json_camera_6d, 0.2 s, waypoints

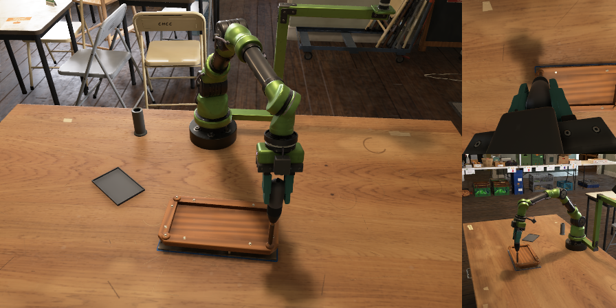R 101 95 881, -1 90 43, -100 0 -4, 35. Camera 830, 1 -79 -61
{"arm": {"position": [0.101, 0.095, 0.881], "rotation": [0.041, 0.428, -0.903, -0.999, 0.005, -0.043], "gripper": 0.035}}

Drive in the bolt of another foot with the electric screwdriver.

{"arm": {"position": [0.100, 0.093, 0.883], "rotation": [0.040, 0.429, -0.902, -0.999, 0.004, -0.043], "gripper": 0.025}}
